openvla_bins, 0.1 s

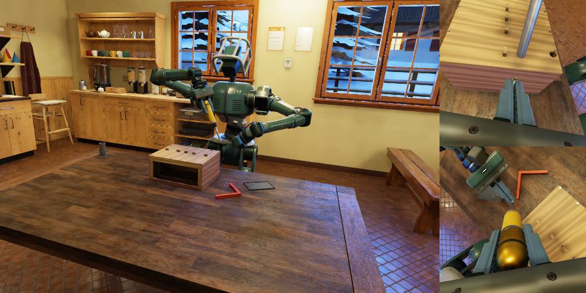R -57 -187 1470, 36 93 4, -78 32 -53, 31. L 30 13 1473, -73 45 52, 47 -22 85, 2. Base. Camera 1369, 5 -96 -27

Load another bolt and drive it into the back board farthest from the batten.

130 133 129 128 128 128 1 128 128 128 128 128 128 0 128 128 128
